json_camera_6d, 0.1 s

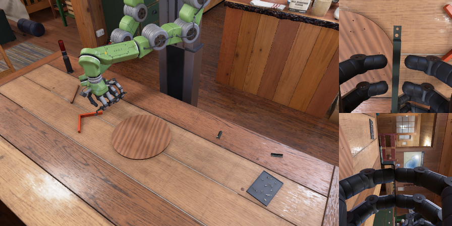R -246 -89 1227, 82 37 -43, -2 -74 -67, 0, tips 18 -7 130, 18 6 130, -18 6 130, -18 -7 130. L -321 -34 1154, 1 73 68, -82 -39 42, 18, tips 18 17 131, 18 -17 130, -18 -16 131, -18 16 130. Base. Camera 1710, 0 -74 -68
{"right": {"position": [-0.246, -0.089, 1.227], "rotation": [0.571, -0.557, 0.603, -0.015, -0.742, -0.670], "gripper": 0.000, "thumb": [0.018, -0.007, 0.130], "index": [0.018, 0.006, 0.130], "middle": [-0.018, 0.006, 0.130], "ring": [-0.018, -0.007, 0.130]}, "left": {"position": [-0.321, -0.034, 1.154], "rotation": [-0.572, 0.560, -0.599, -0.820, -0.386, 0.423], "gripper": 0.018, "thumb": [0.018, 0.017, 0.131], "index": [0.018, -0.017, 0.130], "middle": [-0.018, -0.016, 0.131], "ring": [-0.018, 0.016, 0.130]}, "base": [0.000, 0.000, 0.000]}

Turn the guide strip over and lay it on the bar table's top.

{"right": {"position": [-0.246, -0.089, 1.227], "rotation": [0.571, -0.558, 0.602, -0.014, -0.740, -0.672], "gripper": 0.000, "thumb": [0.018, 0.000, 0.126], "index": [0.018, -0.006, 0.122], "middle": [-0.018, -0.006, 0.122], "ring": [-0.018, 0.007, 0.121]}, "left": {"position": [-0.321, -0.026, 1.161], "rotation": [-0.573, 0.557, -0.601, -0.820, -0.387, 0.422], "gripper": 0.019, "thumb": [0.018, 0.017, 0.131], "index": [0.018, -0.017, 0.130], "middle": [-0.018, -0.017, 0.131], "ring": [-0.018, 0.017, 0.130]}, "base": [0.000, 0.000, 0.000]}
